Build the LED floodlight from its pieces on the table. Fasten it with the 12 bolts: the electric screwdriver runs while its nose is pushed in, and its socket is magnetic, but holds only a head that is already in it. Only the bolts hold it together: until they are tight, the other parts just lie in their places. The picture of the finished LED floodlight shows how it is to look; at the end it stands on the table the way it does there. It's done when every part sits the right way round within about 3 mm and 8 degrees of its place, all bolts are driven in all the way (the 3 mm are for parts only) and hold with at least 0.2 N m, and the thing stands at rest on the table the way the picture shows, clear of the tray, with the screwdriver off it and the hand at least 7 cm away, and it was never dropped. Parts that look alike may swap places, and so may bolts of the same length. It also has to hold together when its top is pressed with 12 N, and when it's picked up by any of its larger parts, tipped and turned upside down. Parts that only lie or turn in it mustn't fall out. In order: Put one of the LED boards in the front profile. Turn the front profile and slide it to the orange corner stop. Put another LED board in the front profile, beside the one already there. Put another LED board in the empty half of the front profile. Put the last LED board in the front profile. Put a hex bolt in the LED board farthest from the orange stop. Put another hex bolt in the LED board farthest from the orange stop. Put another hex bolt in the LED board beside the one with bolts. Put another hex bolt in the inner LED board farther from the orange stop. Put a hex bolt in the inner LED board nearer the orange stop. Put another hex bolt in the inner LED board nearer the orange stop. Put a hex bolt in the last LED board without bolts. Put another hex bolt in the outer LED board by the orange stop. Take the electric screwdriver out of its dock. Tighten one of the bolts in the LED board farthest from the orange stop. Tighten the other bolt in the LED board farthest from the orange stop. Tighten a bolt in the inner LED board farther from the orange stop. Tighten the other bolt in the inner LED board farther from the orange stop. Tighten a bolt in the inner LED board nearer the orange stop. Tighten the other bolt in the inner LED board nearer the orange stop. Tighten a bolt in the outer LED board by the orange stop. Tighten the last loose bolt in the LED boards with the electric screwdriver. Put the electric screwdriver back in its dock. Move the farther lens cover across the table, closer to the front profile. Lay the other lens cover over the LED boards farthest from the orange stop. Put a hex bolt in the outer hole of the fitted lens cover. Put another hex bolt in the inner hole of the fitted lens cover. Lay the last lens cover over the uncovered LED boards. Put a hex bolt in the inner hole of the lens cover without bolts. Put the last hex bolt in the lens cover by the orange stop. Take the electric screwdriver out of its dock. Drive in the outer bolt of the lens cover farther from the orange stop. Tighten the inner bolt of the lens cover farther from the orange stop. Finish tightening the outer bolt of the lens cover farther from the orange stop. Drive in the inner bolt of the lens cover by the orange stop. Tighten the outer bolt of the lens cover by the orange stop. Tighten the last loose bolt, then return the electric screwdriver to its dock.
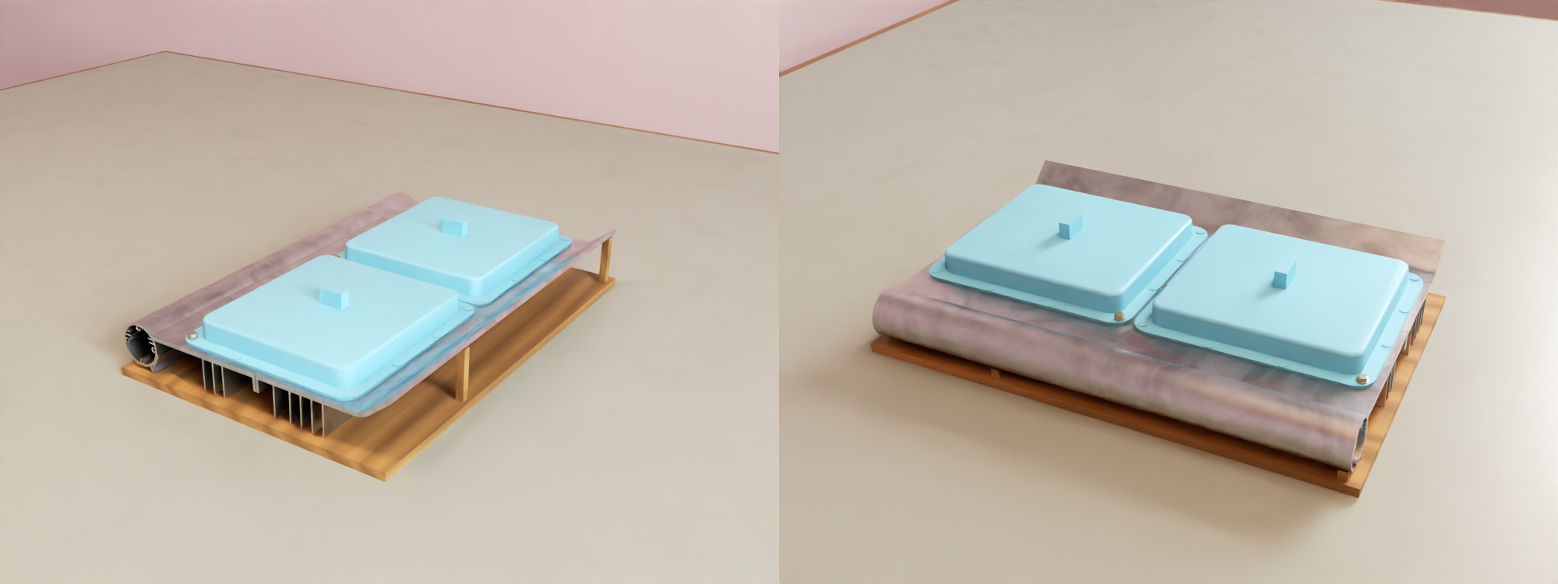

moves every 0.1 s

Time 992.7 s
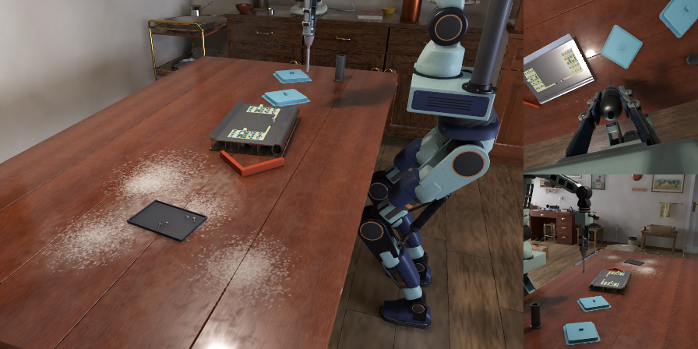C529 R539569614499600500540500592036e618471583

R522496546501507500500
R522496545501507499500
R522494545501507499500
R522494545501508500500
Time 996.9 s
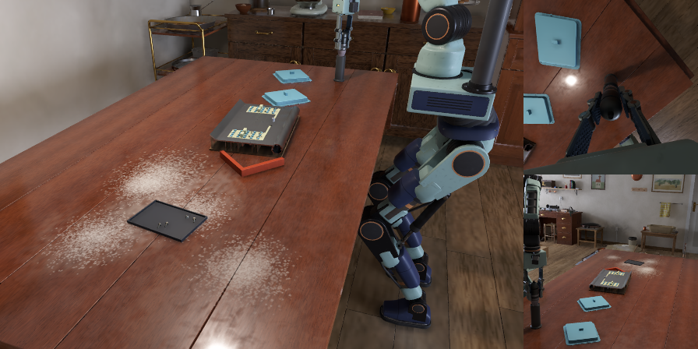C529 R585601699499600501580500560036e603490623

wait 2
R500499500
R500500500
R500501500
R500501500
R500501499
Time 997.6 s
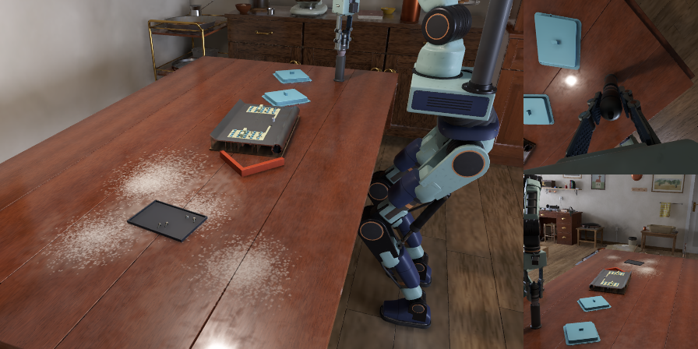C529 R585602700499600501580500560036e602490623

R501501499
R501501499
hold
hold
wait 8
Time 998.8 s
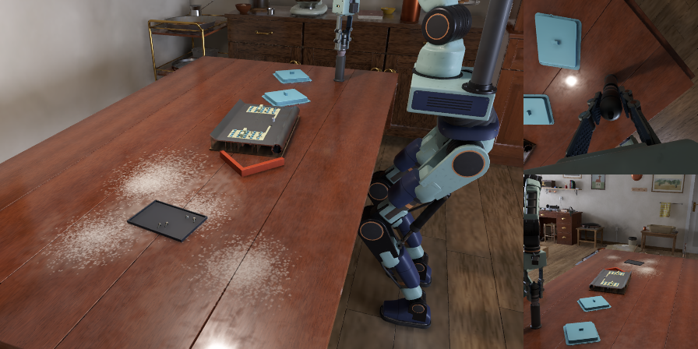C529 R585602700499600501580500560036e603490623

Re505500504
hold
hold
hold
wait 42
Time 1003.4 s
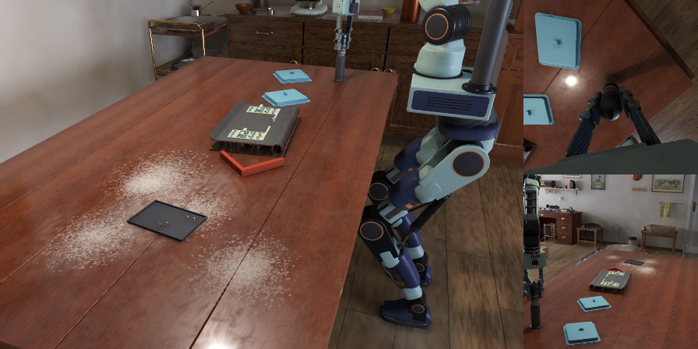C529 R585602700499600501580500560036e604490623

R501501500499500499526
hold
hold
R499500500
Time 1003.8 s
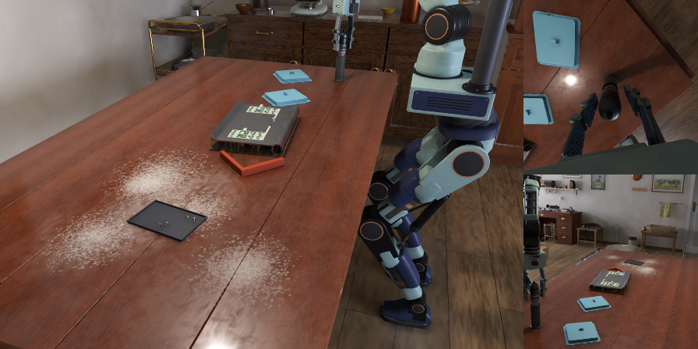C529 R586602699499600500580500560061e604490624

hold
hold
R500499500
R500491500
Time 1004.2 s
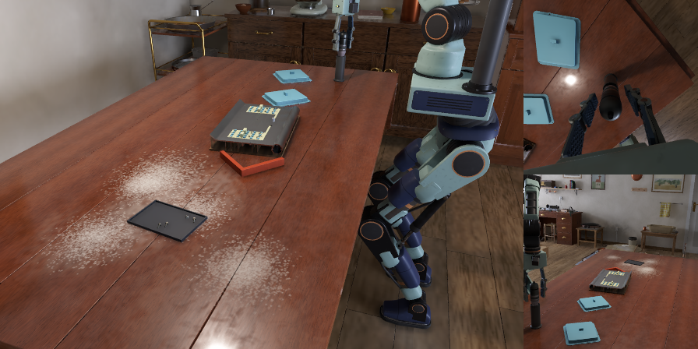C529 R586602699499600500580500560062e604490624

R500480500
R500466500
R500457500
R498455501500502500500
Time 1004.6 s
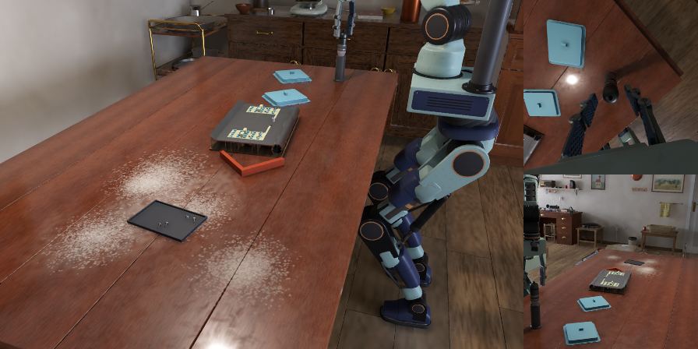C529 R585586699499600501580500560062e606486620

R495461502500505500500
R488475503500511500500
R481490503499519500460
R474501505499527500460
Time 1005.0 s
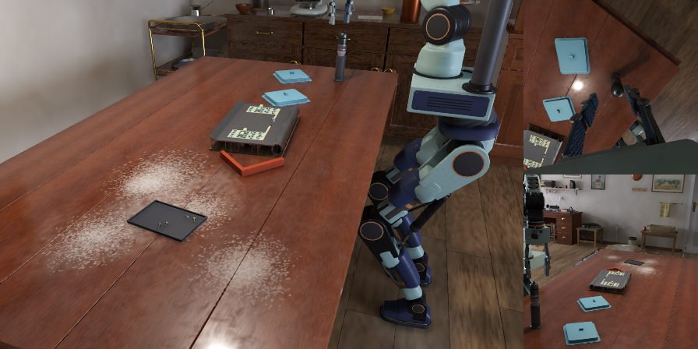C529 R581576701499600501589500545059e605486618

R470506507500532500461
R469510506500534500500
R469512506500535500500
R470515506499534500500
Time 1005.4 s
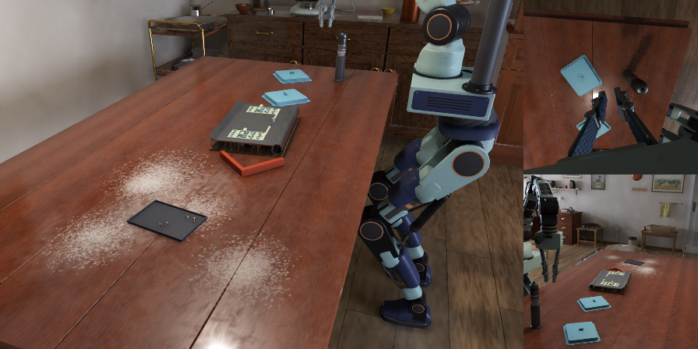C529 R568580704500600501600500497020e596493622

R471516506500534500500
R470518506500534500500
R469520505500535501500
R470523506500534501500
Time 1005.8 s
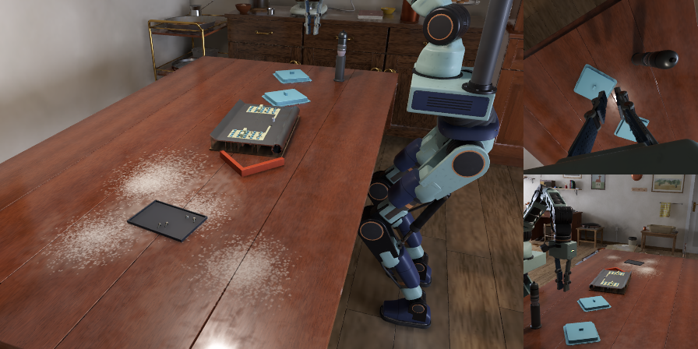C529 R553589707500600500581500442020e586504627

R471524506501534500500
R472527507501534500500
R471529506500534500500
R475530506500530500500
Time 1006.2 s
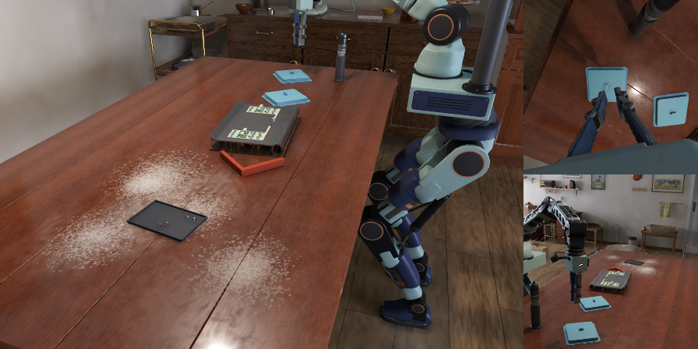C529 R540601710501600500542499409020e578518632

R479530505501525501500
R487526503501516501500
R493520502500508501500
R497511501500503501500
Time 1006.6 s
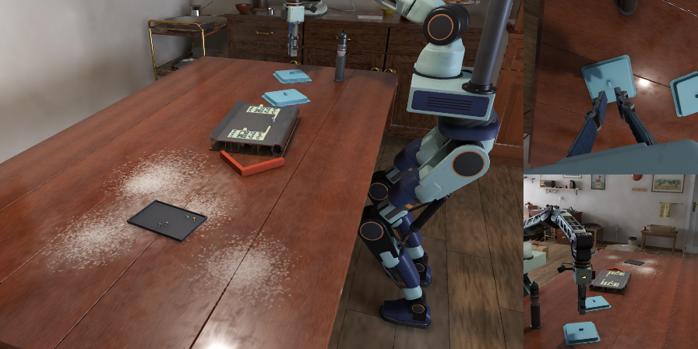C529 R535611711500600500523499403020e575528635

hold
hold
R500500500
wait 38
R500503500
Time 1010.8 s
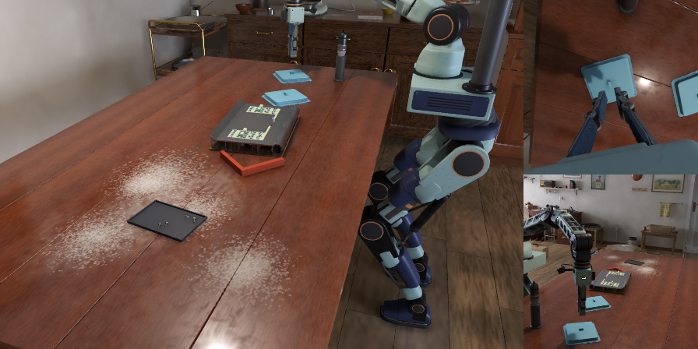C529 R535612711500600500523500403020e575528635

R501512500
R501523500
R501532500
R501534500
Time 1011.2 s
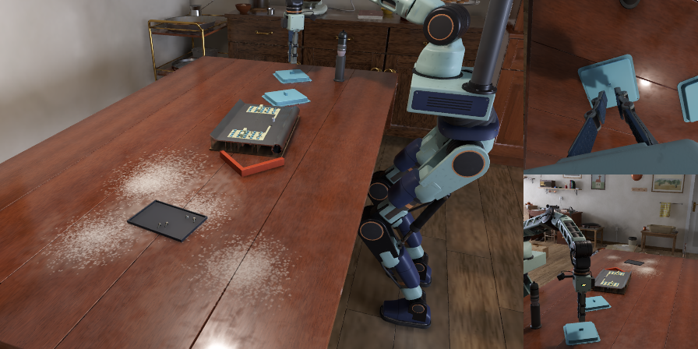C529 R535619711500600500523500403020e574531635

R501527500
R501518501
R500510501
R500507500
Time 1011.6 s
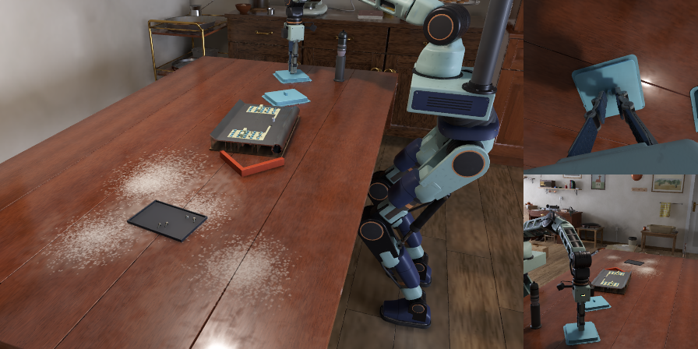C529 R536630712500600500523500403020e573535636

hold
hold
hold
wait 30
R500500500500500500480
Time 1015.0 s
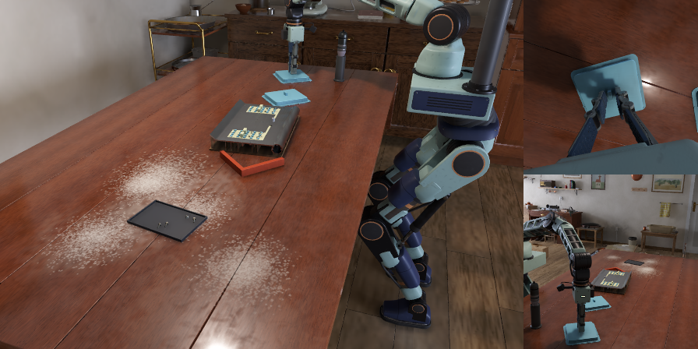C529 R536630712500600500523500403020e573535636

hold
hold
hold
hold
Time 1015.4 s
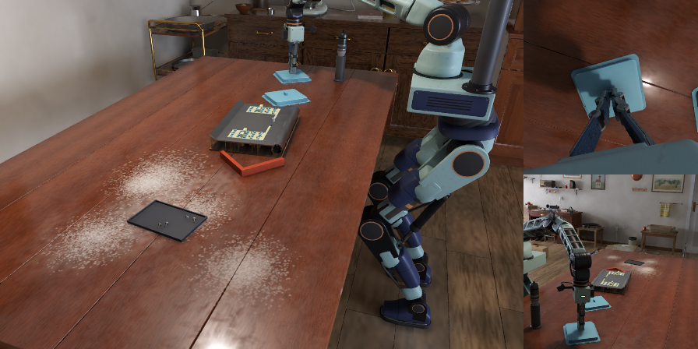C529 R536630712500600500523500403007e573535636

hold
hold
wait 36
R500496499
R498487496
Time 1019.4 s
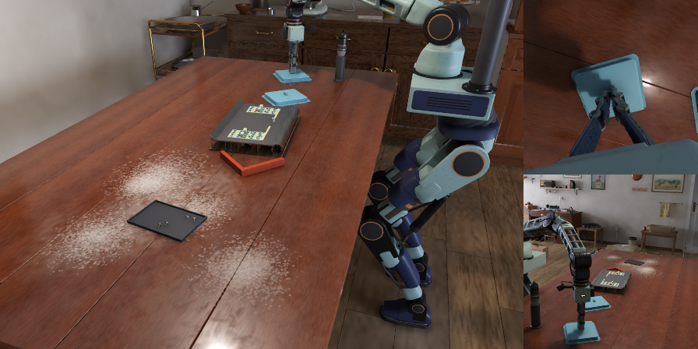C529 R536629711500600500523500403007e573535636

R496480488500495500500
R493478476500487499500
R490479465500480499500
R488480458500475500500e493467466
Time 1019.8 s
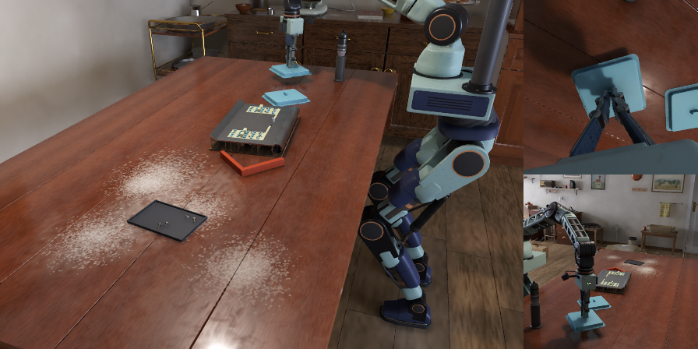C529 R532620700500600500544500410007e571524628

R488483454500473500500
R488486452500472499500
R488489452499472499500
R488490453499471499500
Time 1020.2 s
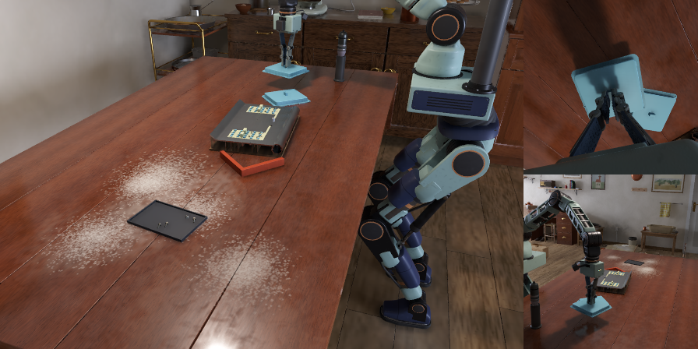C529 R526614679500600500578500437007e570510613

R488490451499471500500
R487490451500471500500
R486491451500471500500
R486492451499471499500
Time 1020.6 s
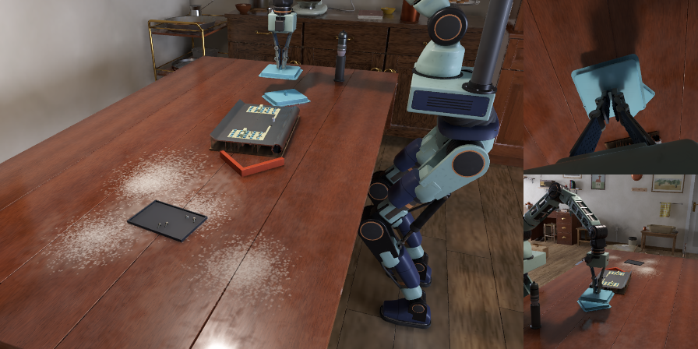C529 R519610658499600501597501477007e572500601

R486493451499471499500
R487494451499470500500
R488496451500470500500
R488497452500471500500
